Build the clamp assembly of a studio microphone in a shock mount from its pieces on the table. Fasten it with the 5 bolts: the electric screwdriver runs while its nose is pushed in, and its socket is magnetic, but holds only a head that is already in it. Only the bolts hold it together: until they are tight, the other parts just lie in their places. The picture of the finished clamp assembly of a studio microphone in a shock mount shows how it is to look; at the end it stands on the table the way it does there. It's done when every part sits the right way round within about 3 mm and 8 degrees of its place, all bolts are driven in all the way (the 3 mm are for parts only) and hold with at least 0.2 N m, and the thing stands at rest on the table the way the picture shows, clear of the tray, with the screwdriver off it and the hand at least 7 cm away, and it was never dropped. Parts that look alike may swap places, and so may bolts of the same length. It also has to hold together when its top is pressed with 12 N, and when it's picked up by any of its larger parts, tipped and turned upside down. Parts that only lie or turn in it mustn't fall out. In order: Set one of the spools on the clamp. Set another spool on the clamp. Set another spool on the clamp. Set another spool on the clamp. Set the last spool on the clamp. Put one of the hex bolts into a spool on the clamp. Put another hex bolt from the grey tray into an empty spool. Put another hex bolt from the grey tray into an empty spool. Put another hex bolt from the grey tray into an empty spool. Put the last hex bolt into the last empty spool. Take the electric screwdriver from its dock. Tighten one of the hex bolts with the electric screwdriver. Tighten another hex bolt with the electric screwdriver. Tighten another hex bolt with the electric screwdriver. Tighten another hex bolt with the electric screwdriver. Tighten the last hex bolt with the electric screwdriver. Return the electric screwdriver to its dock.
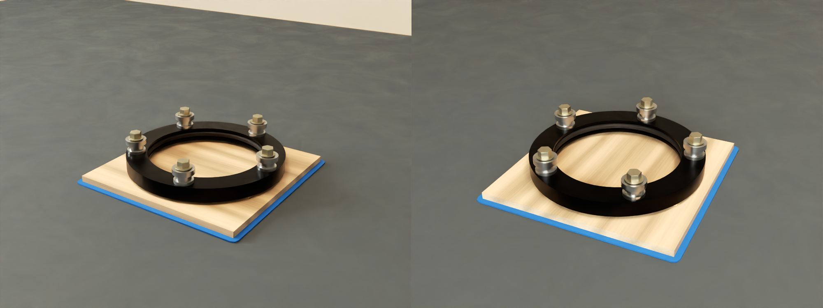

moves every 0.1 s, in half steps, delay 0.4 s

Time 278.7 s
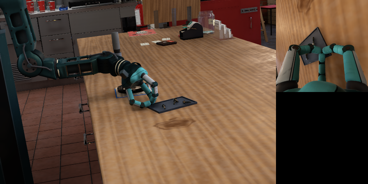C515 R500602593548576457443564551006t500489636i509505636m490506636e396560621

R491498506i499497499m501498499
R491498506i498497499m501498499
R492500508i498497498m502497498
R493502506503500503500i499497499m502497499
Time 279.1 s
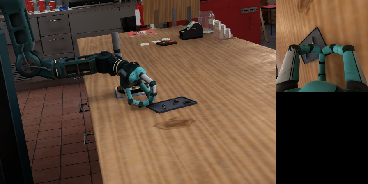C515 R499601594549576457443565551006t500488636i509505636m491505636e395561621

R496502501512502514500i499497499m501498499
R498502499520502524500i499497499m501498499
R500504500523500527500i499498499m500498499
R500504500525500527500i500498499m500498499
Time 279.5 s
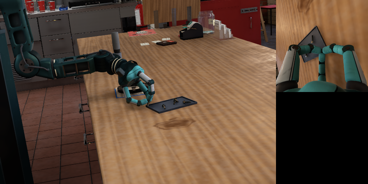C515 R497600595549576457443565551006t500489636i509505636m490506636e394561620

R500504500526500529500i500498499m500498500
R500504500526500529500t500503499i500498499m500498500
R500504500526500529500i499498499m500498499
R500506500526500531500i499497499m501498499
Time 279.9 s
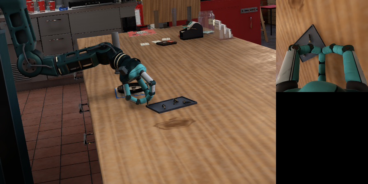C515 R496600596537587467435550558005t500488636i509505636m491505636e398560620

R500506500526500531500i499497499m501498499
R498506500523500527500t500501500i499498499m501498499
R498504500514500517500i500499500m500499500
Rt500498501
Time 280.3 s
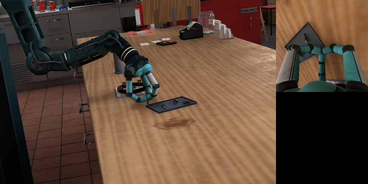C515 R496600596519597484428524565005t500489635i509505636m491505636e408559619

Rt500500501i497498499m503498499
hold
hold
hold
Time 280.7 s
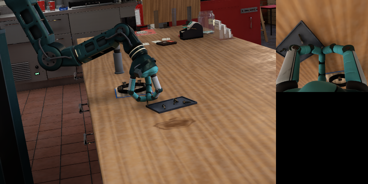C515 R496600596501600499425501567005t500490634i509505636m490506636e418556617

Rm502499498
hold
Ri497498498
hold
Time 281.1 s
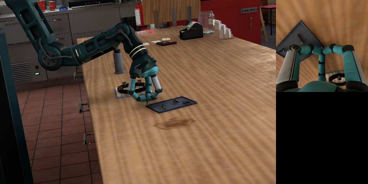C515 R496600596501600500425501567004t500490634i509505636m491505636e418556616

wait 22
Rm502498498
hold
hold
hold
hold
R500500500
R500490500
R499470504500498500500
R496446516500496500500
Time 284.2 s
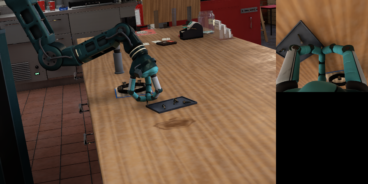C515 R496600596500600500425501567004t500490634i509505636m491505636e418556616

R490438533500490500500
R480454562500482502500
R474472587500476502500
R472482595500474500500m502498498
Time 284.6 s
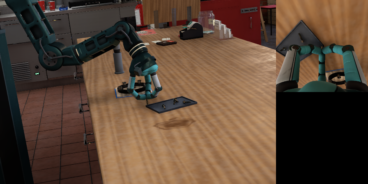C515 R495597597500600500425500566004t500490635i509505636m491505636e419556616

R470488596502474501500m502498498
R470488596502474501500m502498498
R470492596500474502500m502498498
R470496596500474500500m502498498
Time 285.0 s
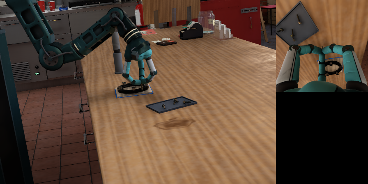C515 R491587609500600499418501557004t500490635i509505636m491505636e417556620

R470500596502474500500i497498497m502498498
R472504595502474501500m502498498
R471508594502476501500m502498498
R474510589502476501500m502498498
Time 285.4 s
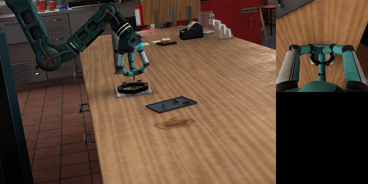C515 R485584631500600499408500539004t500490635i509505636m491505636e412558625

R477514576500480500500m502498498
R487524547500488500500m502498498
R494530518502494501500m502498498
R497528505m502498498
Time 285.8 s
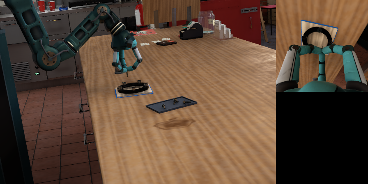C515 R478585652500600500402500520004t500490635i509505636m491505636e409558629

R498522500m502498498
Rm502498498
Rm502498498
Rm502498498
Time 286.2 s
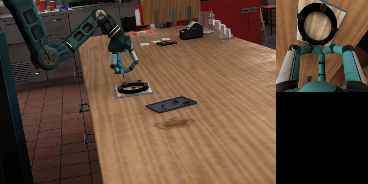C515 R474590663500600499400500510004t500490635i509505636m491505636e407558631

Rm502498498
Rm502498498
Rm502498498
Rm502498498
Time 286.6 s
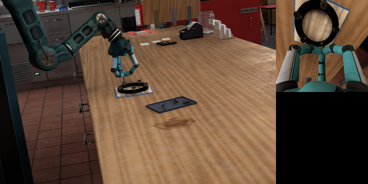C515 R474592663500600500400500510004t500490635i509505636m491505636e406559631

Rm502498498
Rm502498498
Rm502498498
Rm502498498
Rm502498498
Rm502498498
Rm502498498
Rm502498498
Rm502498498
Rm502498498
Rm502498498
Rm502498498
Rm502498498
Rm502498498
Rm502498498
Rm502498498
Rm502498498
Rm501498498
Ri498498497m501498498
Rt500499501i498498497m501498498
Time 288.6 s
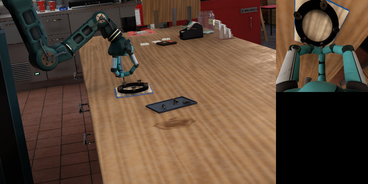C515 R474592663500600500400500510004t500490635i509505636m491505636e406559630

Ri498498497m501498498
Ri498498497m501498498
Ri498498498m501498499
Ri498498498m501498499
Ri498497498m501498499
Rt500500501i498497497m501498498
Ri498497497m501498498
Ri498497497m501498498
Ri498497498m501498499
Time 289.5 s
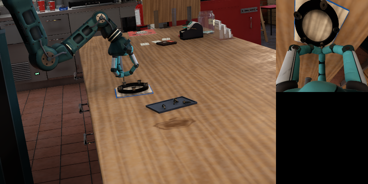C515 R474592663500600500400500510004t500490634i509505636m491505636e406559630

Ri498497498m501498499
Ri498497498m501498499
R500500498i498497497m501498498
Ri498497497m501498498
R500502498i498497497m501498498
R500504500i498497497m501498498
R500504500i498497497m501498498
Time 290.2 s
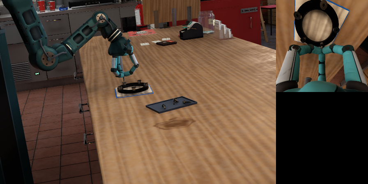C515 R474592663500600500400500510004t500490634i509505636m491505636e406559630

R498504500i498497497m501498498
R498504500i498497498m501498499
R500504500i498497498m501498499
Ri498497498m501498499
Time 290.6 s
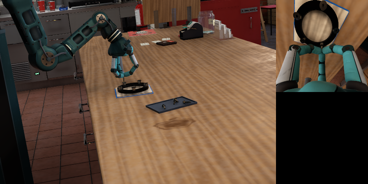C515 R474593663500600500400500510004t500490634i509505636m491505636e406559630

Ri498497497m501497498
Ri498497497m501497498
Ri498497497m501497498
Ri498497497m501497498
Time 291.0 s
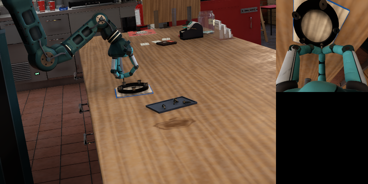C515 R474594663500600500400500510004t500490634i509505636m491505636e405559630

Ri498497497m501497498
Ri498497497m501497498
Ri498497497m501497498
Ri498497497m501497498
Ri498497497m501497498
Ri498497497m501497498
Ri498497497m501497498
Ri498497497m501497498
Ri498497497m501497498
Ri498497497m501497498
Ri498497497m501497498
Ri498497497m501497498
Ri498497497m501497498
Ri498497497m501497498
Ri498497497m501497498
Ri498497497m501497498
Ri498497498m501497499
Ri498497498m501497499
Ri498497497m501497498
Ri498497497m501497498
Ri498497497m501497498
Ri498497497m501498498
Ri498497497m501498498
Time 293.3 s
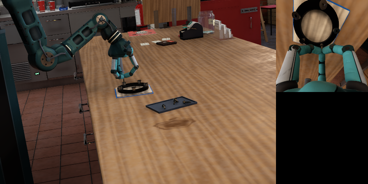C515 R474594663500600500400500510004t500490635i509505636m491505636e405559630

Ri498497497m501498498
Ri498497497m501498498
Ri498497498m501498499
Ri498497498m501498499
Ri498497498m501498499
Ri498497497m501498498
Ri498497497m501498498
Ri498497497m501498498
Rt500499501i498497497m501498498
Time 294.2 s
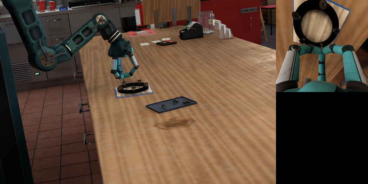C515 R474594663500600500400500510004t500490635i509505636m491505636e405559630

Ri498497497m501498498
Ri498497498m501498499
R500502500i498497498m501498499
R500506500498500500500i498497498m501498499
R498506500496500501500t500500501i498497497m501498499
R499506502i498497497m501498499
R500506500498500500500i498497497m501498498
R500506500i498497497m501498498
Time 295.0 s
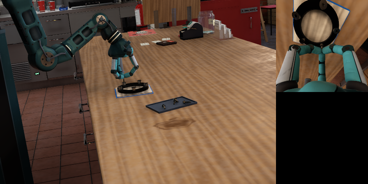C515 R474594663500600500400500510004t500490634i509505636m491505636e405559630

R500506500i498497497m501498498
R500506500i498497498m501498499
R500506500i498497498m501498499
R500504500i498497498m501498499
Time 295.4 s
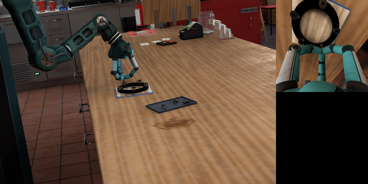C515 R474595663499600498400499510004t500490635i509505636m491505636e405559630

R500502500i499499499m500499500
R500502500t500500499i500500499
Rt500499500i501501500m499501500
Rt500498500i502501500m498501500
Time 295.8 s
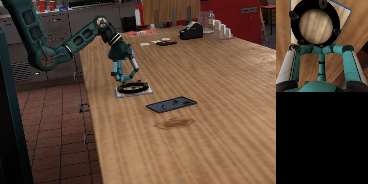C515 R474597663499600498400499510004t500490635i509505636m491505636e405559630

Rt500497500i502501500m497502500
Rt500496500i503502500m496502500
Rt500495501i503502500
Rt500497501i503502500m497502500
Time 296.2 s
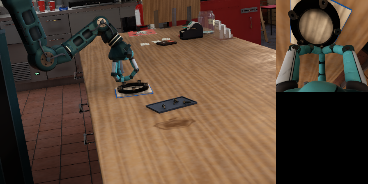C515 R474597663499600498400499510005t500489634i509505636m491505636e405559630

hold
Rt500499501i502501500
hold
hold
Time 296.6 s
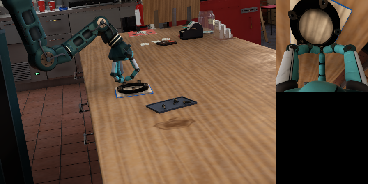C515 R474597663499600498400499510013t500485635i512507636m487507636e405559630

Rm500500501
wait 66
R500498500
R500490500
R501478498
R511474477500504500500
R523474451500508500500
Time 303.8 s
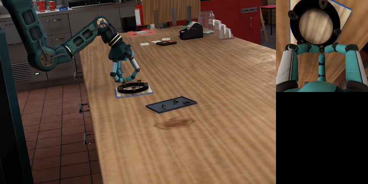C515 R474597663499600498400499510018t500483636i515509636m485508637e405559630

R534482428500512500500
R541490416500514500500
R542494411500514500500
R540496412500514500500
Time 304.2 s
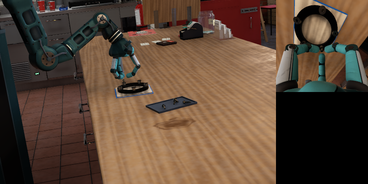C515 R475593660499600498401499512018t500483636i515509636m485508637e406559630

R540498412500516498500
R540500410500516498500
R540504410500514498500
R542508409500514498500
